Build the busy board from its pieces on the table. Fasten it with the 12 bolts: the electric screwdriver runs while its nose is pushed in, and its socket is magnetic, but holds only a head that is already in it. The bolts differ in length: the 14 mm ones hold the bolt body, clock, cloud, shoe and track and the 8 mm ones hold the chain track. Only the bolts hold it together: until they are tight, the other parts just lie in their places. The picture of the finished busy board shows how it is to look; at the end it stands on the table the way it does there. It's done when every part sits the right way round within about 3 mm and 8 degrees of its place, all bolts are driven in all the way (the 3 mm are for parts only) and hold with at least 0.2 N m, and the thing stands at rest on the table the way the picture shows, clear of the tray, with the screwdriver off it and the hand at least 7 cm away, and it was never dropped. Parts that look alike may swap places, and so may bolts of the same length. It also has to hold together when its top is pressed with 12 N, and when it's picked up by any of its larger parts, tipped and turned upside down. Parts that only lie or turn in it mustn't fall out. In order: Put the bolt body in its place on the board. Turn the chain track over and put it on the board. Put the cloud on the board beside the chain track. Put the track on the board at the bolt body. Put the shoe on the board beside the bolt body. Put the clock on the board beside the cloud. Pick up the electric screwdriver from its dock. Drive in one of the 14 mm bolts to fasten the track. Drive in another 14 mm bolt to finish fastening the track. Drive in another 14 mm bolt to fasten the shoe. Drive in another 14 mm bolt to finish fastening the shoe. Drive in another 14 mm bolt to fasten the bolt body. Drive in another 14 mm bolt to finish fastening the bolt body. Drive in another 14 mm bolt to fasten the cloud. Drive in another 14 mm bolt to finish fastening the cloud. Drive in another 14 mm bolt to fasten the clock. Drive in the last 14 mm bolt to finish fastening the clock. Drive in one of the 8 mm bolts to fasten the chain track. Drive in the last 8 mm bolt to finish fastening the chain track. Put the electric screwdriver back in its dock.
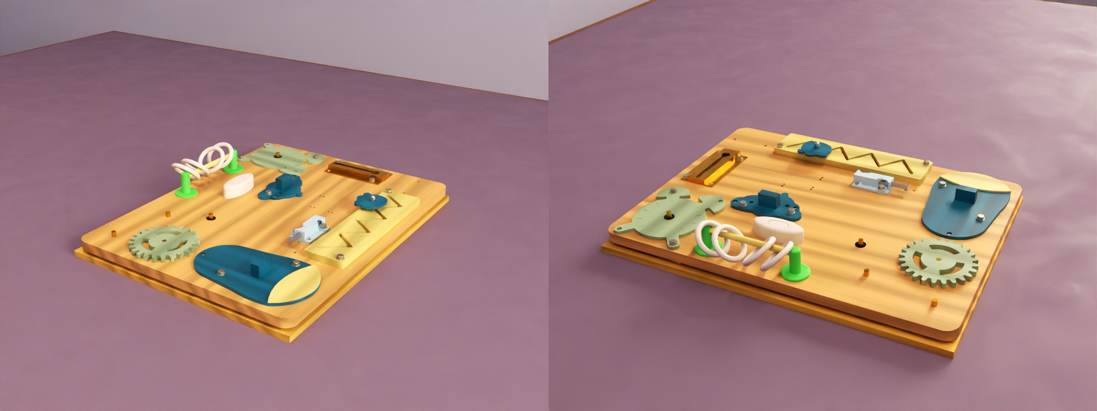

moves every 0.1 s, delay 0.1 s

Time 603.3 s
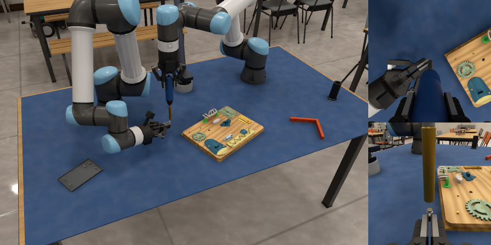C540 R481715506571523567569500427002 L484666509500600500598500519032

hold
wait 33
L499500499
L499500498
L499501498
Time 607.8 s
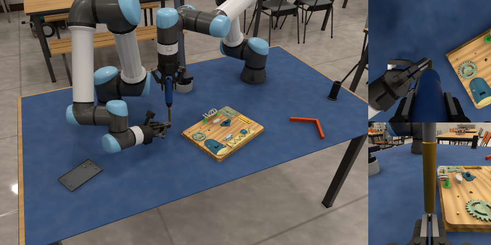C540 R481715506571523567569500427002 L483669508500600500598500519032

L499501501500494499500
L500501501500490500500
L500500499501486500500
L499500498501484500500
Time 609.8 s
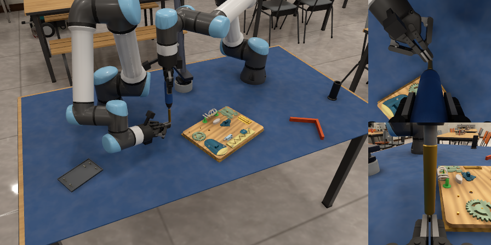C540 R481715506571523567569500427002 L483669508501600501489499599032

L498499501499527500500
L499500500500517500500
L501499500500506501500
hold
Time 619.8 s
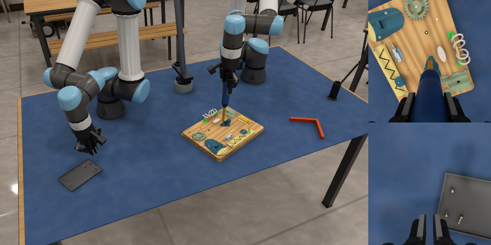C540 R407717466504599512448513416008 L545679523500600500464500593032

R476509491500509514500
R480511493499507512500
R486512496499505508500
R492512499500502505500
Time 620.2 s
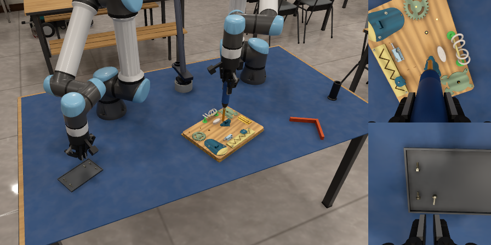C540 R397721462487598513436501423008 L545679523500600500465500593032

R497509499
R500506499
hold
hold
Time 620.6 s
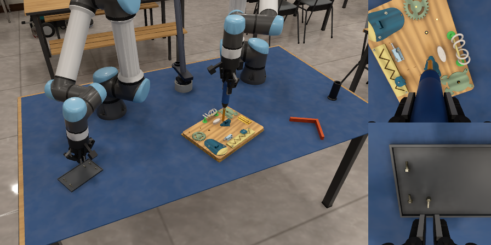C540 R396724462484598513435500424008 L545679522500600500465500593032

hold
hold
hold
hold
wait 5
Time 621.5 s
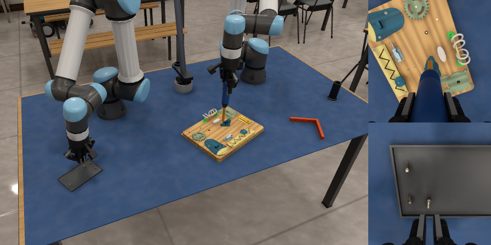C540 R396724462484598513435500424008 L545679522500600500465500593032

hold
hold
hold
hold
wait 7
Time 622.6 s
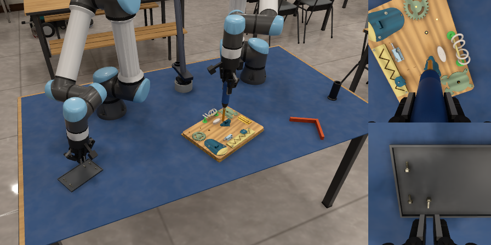C540 R396724462484598513435500424008 L545679522500600500465500593032

hold
hold
hold
hold
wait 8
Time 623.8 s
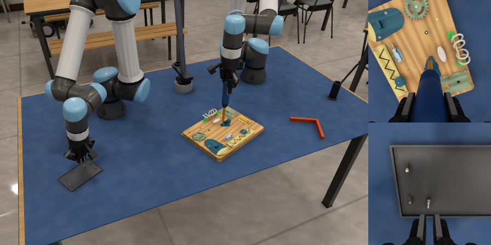C540 R396724462484598513435500424008 L545679522500600500465500593032

hold
hold
hold
hold
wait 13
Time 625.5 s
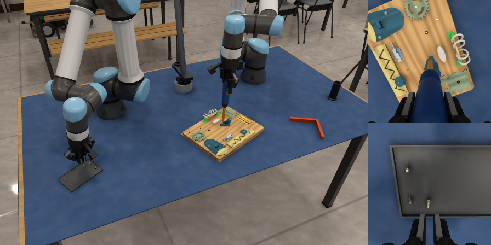C540 R396724462484598513435500424008 L545679522500600500465500593032

hold
hold
hold
hold
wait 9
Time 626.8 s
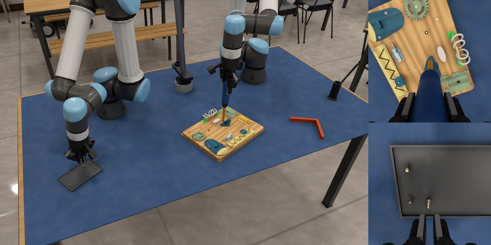C540 R396724462484598513435500424008 L545679522500600500465500593032

hold
hold
hold
hold
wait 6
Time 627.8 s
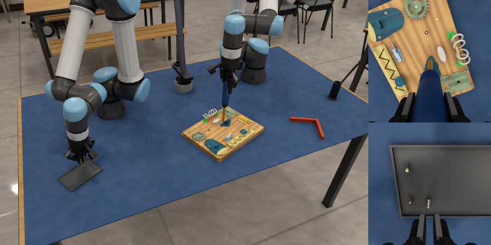C540 R396724462484598513435500424008 L545679522500600500465500593032

hold
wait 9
L501501501
L501502501
L501503501
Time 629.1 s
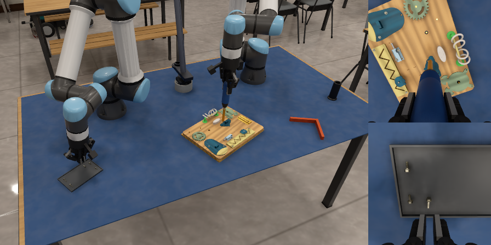C540 R396724462484598513435500424008 L545679523500600500465500593032

L500503500
L500503500
L500503500
L500503500
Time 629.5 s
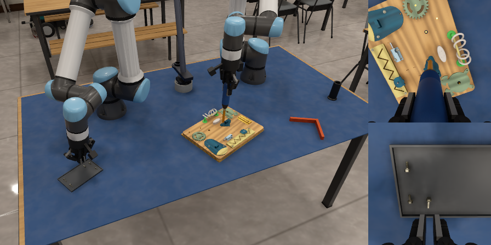C540 R396724462484598513435500424008 L545681523500600500464500593032

L500503500
L500504500
L500505501
hold
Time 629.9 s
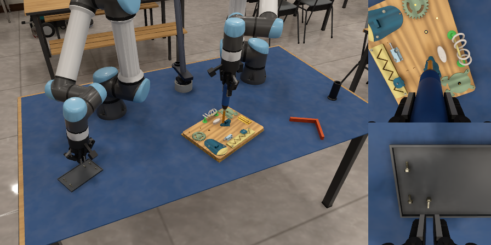C540 R396724462484598513435500424008 L545682523500600500465499593032

L500504500
L500504500
L500502500
L500503500
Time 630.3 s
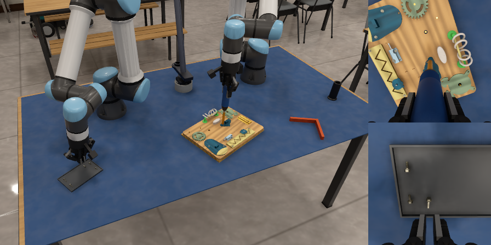C540 R396724462484598513435500424008 L545684523499600501464499593032

L500504500
hold
hold
hold
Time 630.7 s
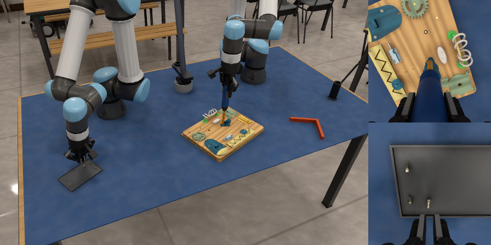C540 R396724462484598513435500424008 L545684523499600500464499593032

hold
L500503500
L500504500
L500504500
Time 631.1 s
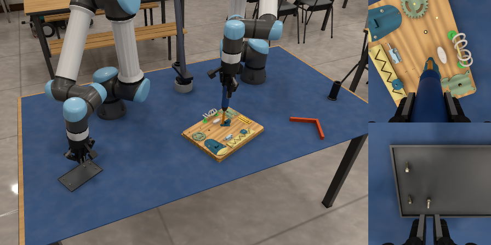C540 R396724462484598513435500424008 L545684523499600501465499593032

R500501500 L500504500
R500504500 L500504500
R501507500
R501508500 L500504500
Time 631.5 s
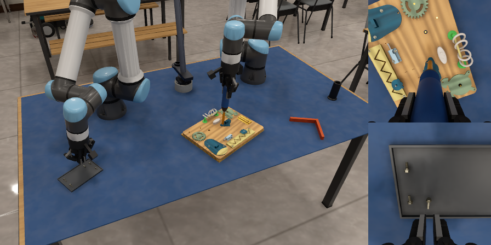C540 R396725462484598513435500424008 L545685523500600501464499593032

R500508500
R499506501 L500505500
R499504501
R500503501
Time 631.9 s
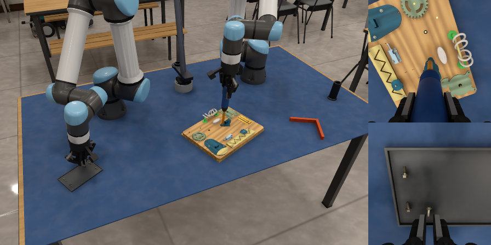C540 R396728462484598513435500424008 L545685523500600501464499593032

hold
hold
R500500500500500500503 L500505501
R500500500500500500503
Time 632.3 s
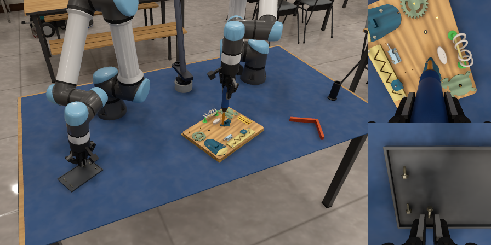C540 R396729462484598513435500424008 L545685523500600501464499593032

hold
R501501500500500500497
R501502500
L500505500
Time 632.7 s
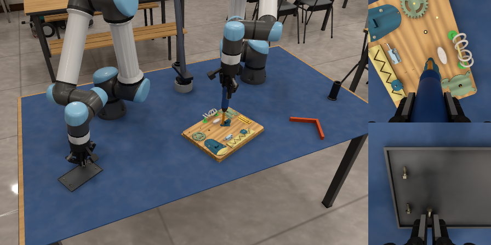C540 R396729462484598513435500424006 L545685523500600501464499593032

hold
hold
hold
hold
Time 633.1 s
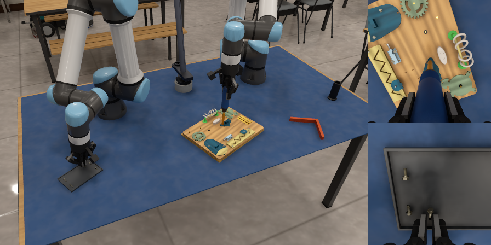C540 R396729462484598513435500424006 L545686523500600501464499593032

L500505500
hold
hold
hold
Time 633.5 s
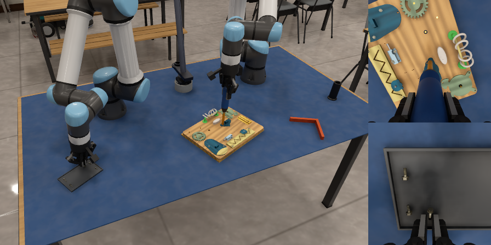C540 R396729462484598513435500424006 L545686523500600501464499593032

hold
hold
hold
L501505501
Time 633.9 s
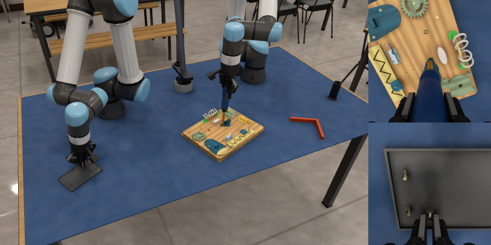C540 R396729462484598513435500424006 L545686523500600501464499593032

hold
hold
hold
L500505500
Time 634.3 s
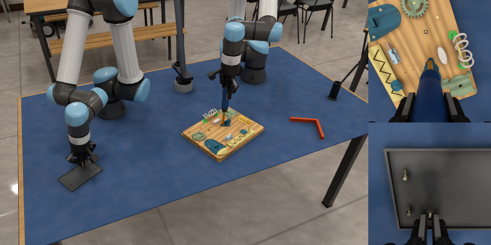C540 R396729462484598513435500424006 L545686523499600501464499593032

L500505499500500500500
R500500500500500500494
hold
hold
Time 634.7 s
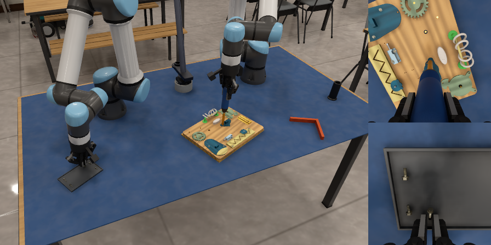C540 R396729462484598513435500424003 L545686523499600501464499593032

hold
hold
hold
hold
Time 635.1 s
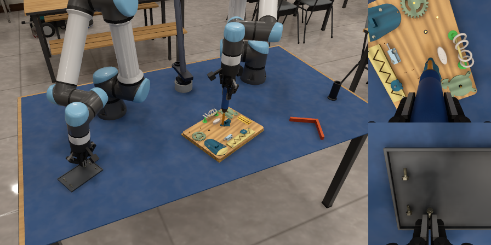C540 R396729462484598513435500424002 L545686523499600501464499593032

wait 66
R500495500 L500499501
R501488500 L500492501
R509483502500497496500 L498480500499502500500
R519481507501494492500 L494466497500506500500
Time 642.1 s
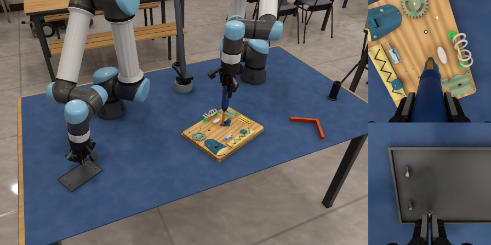C540 R397726462485598513436500423002 L545684523499600501464499593032

R526484510501491488500 L490464496500511500500
R528490511501489486500 L486473497500515500500
R529495511501489485500 L483482497500518500500
R530497510501489484500 L481486495501518500500
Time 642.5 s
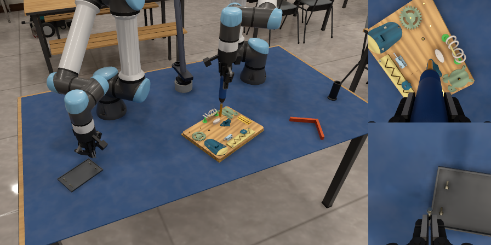C540 R408720466500599512448510415002 L540671522500600500482500598032

R530497508501489484500 L481488494501518500500
R530497507501489484500 L480490495500519500500
R530496508501488484500 L480491496499519501500
R530497509501488484500 L479493495500518501500
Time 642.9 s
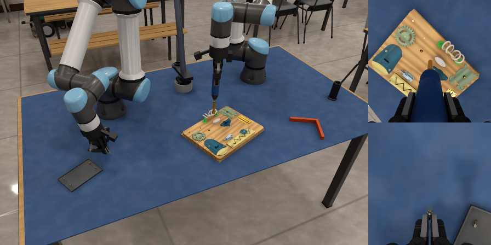C540 R423718470522596515470521407002 L530666519500600500515500599032

R529497510501489484500 L477494495500518500500
R527498510502489484500 L475494494500519500500
R526498510501489484500 L475494494500519500500
R527499512501489484500 L475495494500518500500
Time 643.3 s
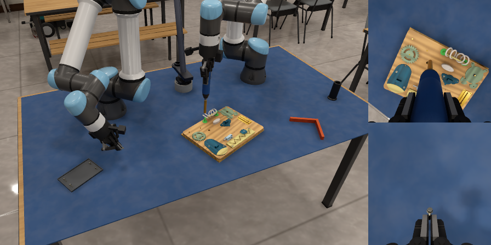C540 R434717474538590520489526404002 L521664517500600501539499592032

R528498513501488484500 L477494494500518501500
R528498515501488485500 L477494494500519501500
R527498516501489485500 L476495493500518500500
R527499516501489484500 L475497493500518500500
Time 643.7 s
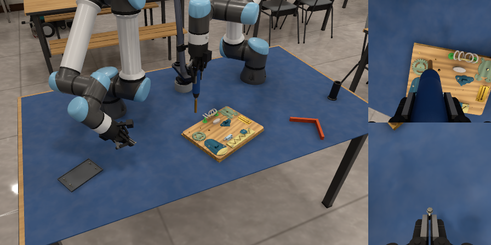C540 R446717480552580529512527404002 L510661515500600501563499578032

R527499516502488484500 L477498493500518501500
R527499517502488484500 L477497494500519501500
R526499517501489484500 L477498495500519500500
R525500518501489485500 L477498494500518500500
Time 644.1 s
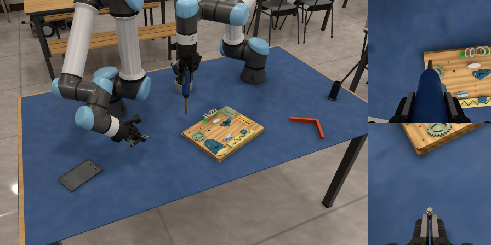C540 R458716487563566540534523409002 L500661513500600501582499557032

R524500519501489485500 L476498494500518500500
R523499520501489484500 L476499494500518500500
R522497520501489484500 L477502493500517501500
R521496520501489485500 L478505493500515501500
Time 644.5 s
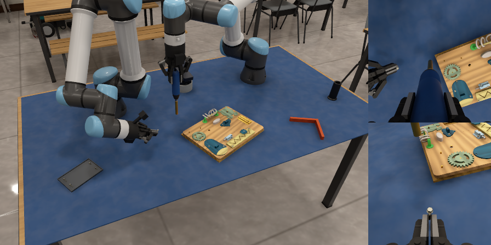C540 R469716495569551552553513416002 L489660510501600501595499532032

R520497520501489486500 L483508496500510500500
R518498519501491488500 L491510500499505500500
R515499516501493491500 L497509500
R513499511501496494500 L500506499
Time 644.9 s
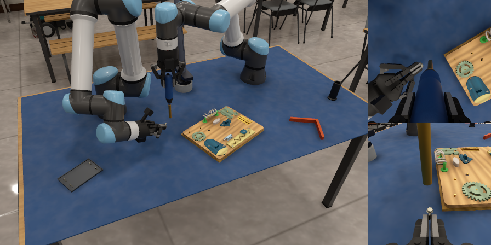C540 R477714503568538562567502425002 L483665509500600500598500519032

R509500507
R505501505
R503501503 L500499500
hold
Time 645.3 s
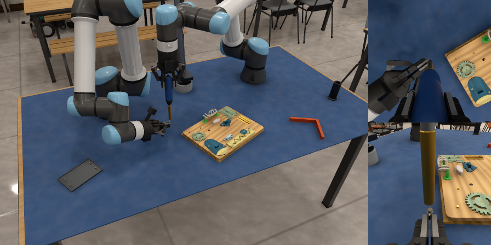C540 R481714506568535564568500427002 L483666509500600500598500519032

R500499500
hold
hold
hold
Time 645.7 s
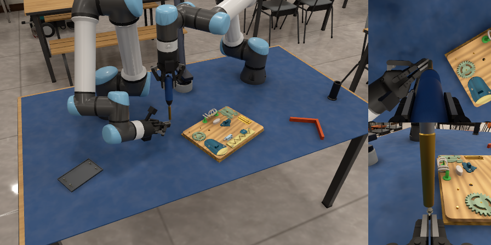C540 R481714506568535564568500427002 L483666509500600500598500519032

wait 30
L499500498
L499501498
L500503499
L500503500
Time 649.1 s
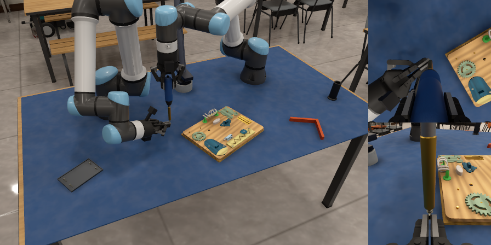C540 R481714506568535564568500427002 L483666508500600500598500519032

L500502500
L500501500
L500501500
R500500500 L500501499501498500500
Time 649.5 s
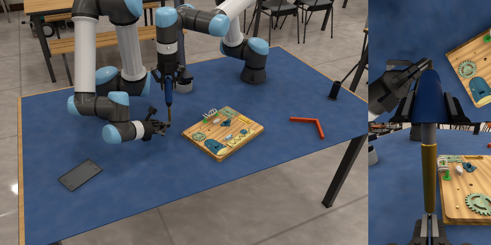C540 R481714506568535564568500427002 L483668508500600500598500519032

L500501499501495500500
L500501501500492500500
L499500501500488500500
L499500500500485500500
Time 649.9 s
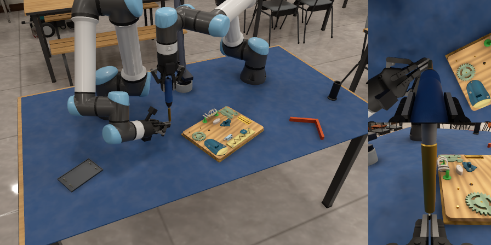C540 R481714506568535564568500427002 L483668508500600500596500528032

L499501499500484500500
L501500499500484501500
L501500498500483501500
L502499498500477501500
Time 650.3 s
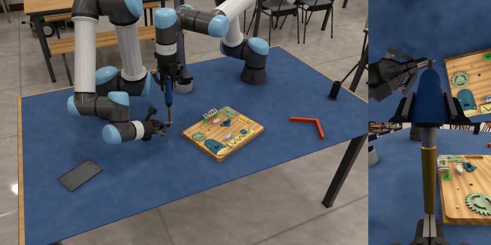C540 R481714506568535564568500427000 L483668508500600501586499551032

R500501500 L501499500500467500500
R500500500 L500499500500500500500
hold
hold
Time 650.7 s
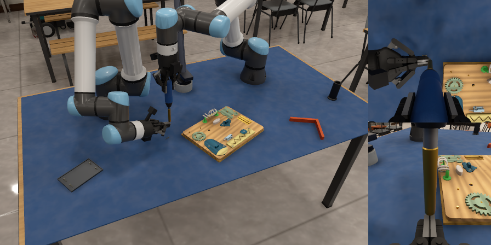C540 R481714506568535564568500427000 L483668507500600501578499563032

hold
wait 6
R500500500500500500516
hold
hold
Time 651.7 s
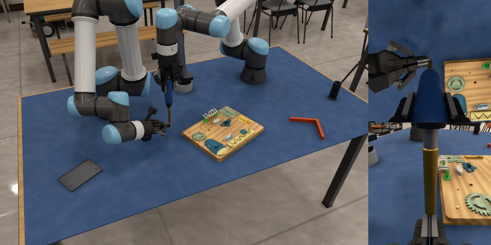C540 R481714506568535564568500427015 L483668507500600501578499562032

hold
R499499499 L500498500
R496498496 L500496500
R492496492 L500493500
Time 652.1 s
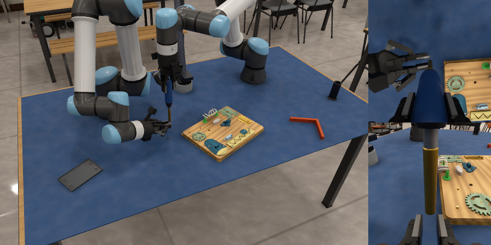C540 R480714505568535564568500427016 L483668507500600501578499562032

R488493488 L499492500
R485492486 L499493500
R487493488 L500496501
R492496491
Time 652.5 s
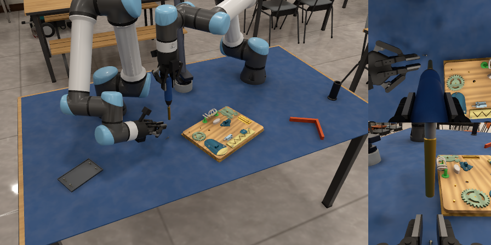C540 R475711501569535564568500427016 L483665507500600501578499562032

R497498496 L500498500
hold
R500500500
hold
hold
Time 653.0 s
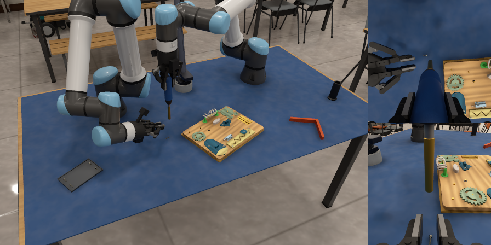C540 R473710499568535564568500427016 L483665507500600501578499562032

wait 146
R498499498 L503499500
R493496494 L509498501
R488494489499500502500 L519498503
R485494487496501505500 L531501506
R489496490493501508500 L542501508
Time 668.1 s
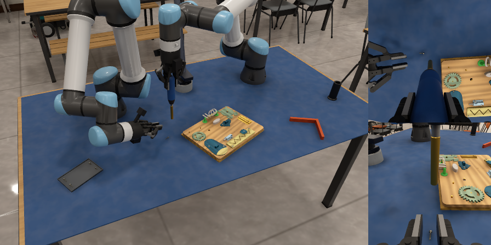C540 R470709496568536564568500427016 L488665508500600501578499562032

R498500498491501511500 L549499511
R505504504489501513500 L550497512
R508506507488501514500 L548498511
R509506507488501514500 L547498510
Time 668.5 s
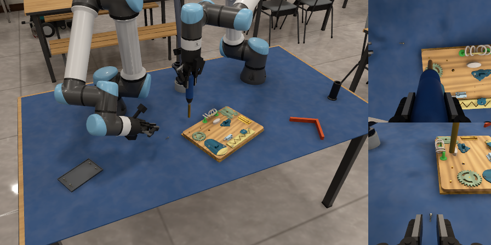C540 R469709495562554557567502426016 L508665512499600501578500562032

R508507507488502514500 L549498510
R508507507487502514500 L549497509
R507506507487502514500 L548497509
R506506507488502514500 L549497510
